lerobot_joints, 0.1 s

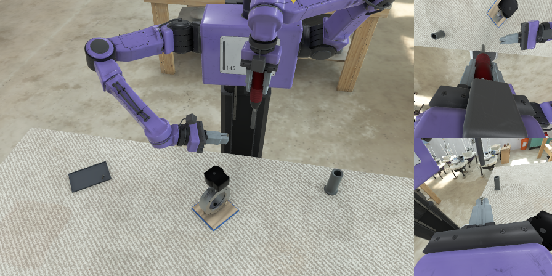R joints 101 59 58 113 9 -58 91, 398 -60 245, -26 92 -28, 96 26 -2, 3. L joints 152 20 63 98 -2 -103 84, 388 29 451, 0 -1 -100, -18 -98 1, 35. Torso joints 762. Camera 1136 -6 1008, -69 -10 -72, -12 99 -3
{"right_j1.pos": 101.0, "right_j2.pos": 58.6, "right_j3.pos": 58.3, "right_j4.pos": 112.5, "right_j5.pos": 9.4, "right_j6.pos": -58.0, "right_j7.pos": 90.9, "right_grip.pos": 3, "left_j1.pos": 151.6, "left_j2.pos": 19.7, "left_j3.pos": 63.1, "left_j4.pos": 98.5, "left_j5.pos": -1.7, "left_j6.pos": -103.0, "left_j7.pos": 83.9, "left_grip.pos": 37, "t1.pos": 762.3}

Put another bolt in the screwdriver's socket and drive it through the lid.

{"right_j1.pos": 95.7, "right_j2.pos": 52.4, "right_j3.pos": 63.6, "right_j4.pos": 113.6, "right_j5.pos": 14.6, "right_j6.pos": -50.3, "right_j7.pos": 83.0, "right_grip.pos": 0, "left_j1.pos": 151.7, "left_j2.pos": 19.7, "left_j3.pos": 63.2, "left_j4.pos": 98.5, "left_j5.pos": -1.6, "left_j6.pos": -103.1, "left_j7.pos": 84.0, "left_grip.pos": 0, "t1.pos": 762.4}
